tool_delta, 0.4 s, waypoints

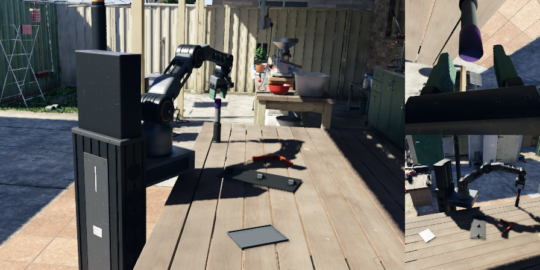R 87 328 2090, -12 98 18, -78 2 -62, 56. Base. Camera 571, 1 25 97, 100 -3 0

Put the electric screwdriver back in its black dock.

R493500468499500500500 B500500500
